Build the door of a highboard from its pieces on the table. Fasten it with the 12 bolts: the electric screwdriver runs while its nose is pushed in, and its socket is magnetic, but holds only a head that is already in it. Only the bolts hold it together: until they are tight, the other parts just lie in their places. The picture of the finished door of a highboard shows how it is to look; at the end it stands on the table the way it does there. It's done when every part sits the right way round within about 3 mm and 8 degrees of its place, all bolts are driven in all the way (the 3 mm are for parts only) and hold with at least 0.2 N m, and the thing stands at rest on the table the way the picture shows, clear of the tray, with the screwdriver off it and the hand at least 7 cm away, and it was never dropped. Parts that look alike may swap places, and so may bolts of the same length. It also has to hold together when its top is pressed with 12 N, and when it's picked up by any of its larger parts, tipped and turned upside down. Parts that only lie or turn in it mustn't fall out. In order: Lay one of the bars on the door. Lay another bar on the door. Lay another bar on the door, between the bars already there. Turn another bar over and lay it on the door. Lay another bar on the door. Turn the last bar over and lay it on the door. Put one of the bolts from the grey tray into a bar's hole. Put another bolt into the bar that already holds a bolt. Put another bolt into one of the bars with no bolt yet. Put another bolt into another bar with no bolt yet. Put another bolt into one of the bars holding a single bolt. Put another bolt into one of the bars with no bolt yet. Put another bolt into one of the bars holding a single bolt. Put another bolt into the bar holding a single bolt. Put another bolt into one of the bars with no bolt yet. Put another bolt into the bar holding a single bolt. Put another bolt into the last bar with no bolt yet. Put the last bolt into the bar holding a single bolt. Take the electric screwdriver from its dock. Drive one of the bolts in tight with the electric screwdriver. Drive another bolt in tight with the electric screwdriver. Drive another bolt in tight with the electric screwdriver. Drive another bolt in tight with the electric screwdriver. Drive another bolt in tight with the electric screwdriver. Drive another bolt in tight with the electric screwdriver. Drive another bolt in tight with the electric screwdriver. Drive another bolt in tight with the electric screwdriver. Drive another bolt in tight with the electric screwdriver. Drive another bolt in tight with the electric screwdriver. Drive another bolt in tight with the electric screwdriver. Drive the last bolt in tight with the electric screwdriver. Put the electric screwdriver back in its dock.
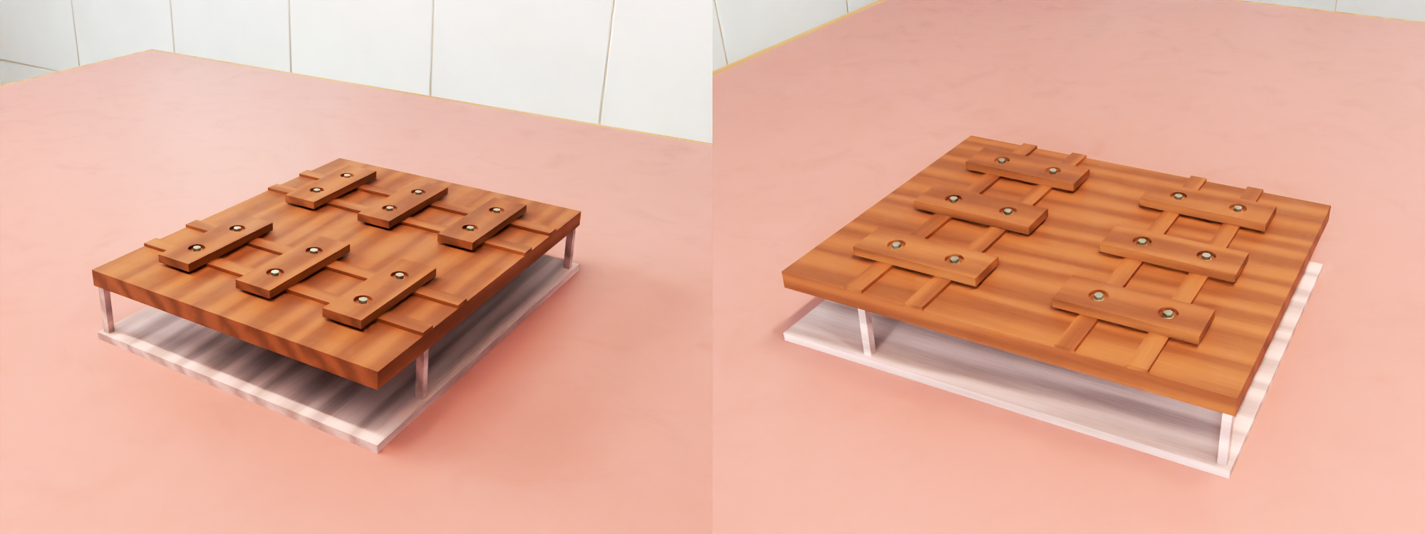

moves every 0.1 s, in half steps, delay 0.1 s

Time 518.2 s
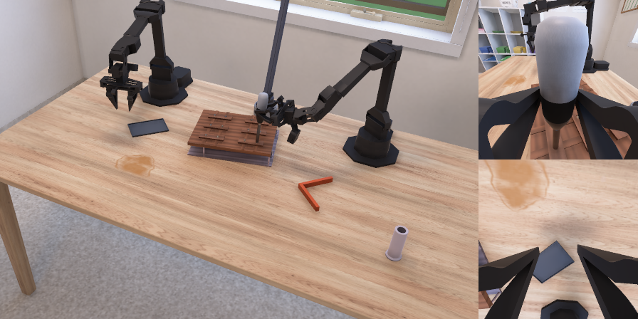C536 R405735643503600497403504525048 L527720624410519538539501592036

hold
L501518506
hold
L503518503
hold
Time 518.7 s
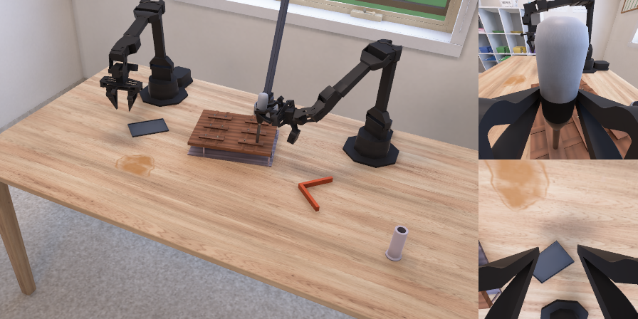C536 R405735643503600497403504525048 L527720624410519538539501592036

L503518505
hold
hold
hold
hold
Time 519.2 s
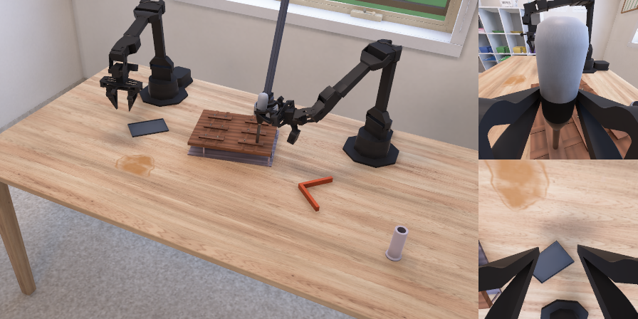C536 R405735643503600497403504525048 L527720624410519538539501592036

hold
hold
hold
hold
hold
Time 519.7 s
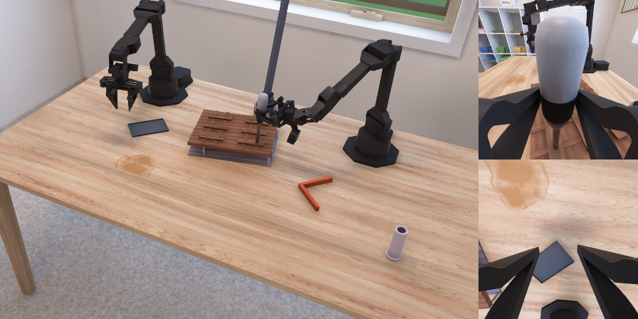C536 R405735643503600497403504525048 L527720624410519538539501592036

hold
hold
hold
hold
hold
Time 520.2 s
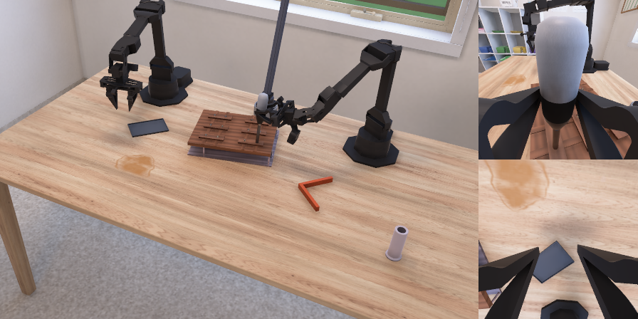C536 R405735643503600497403504525048 L527720624410519538539501592036

hold
hold
L505518505
L505520505
hold
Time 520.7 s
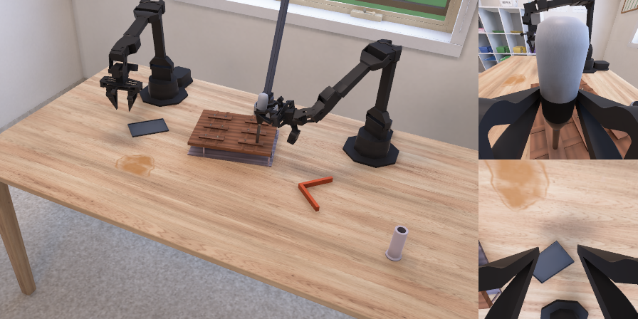C536 R405735643503600497403504525048 L527720624410519538539501592036

hold
hold
hold
hold
hold
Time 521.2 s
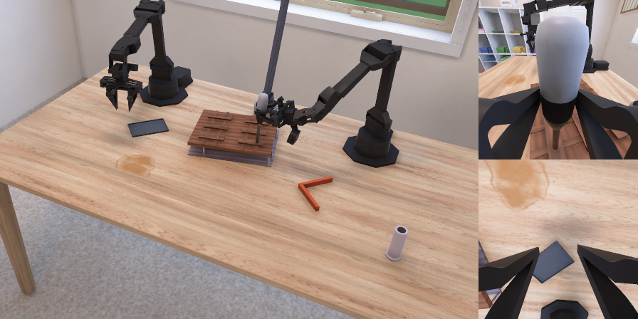C536 R405735643503600497403504525048 L527720624410519538539501592036

hold
hold
hold
hold
hold
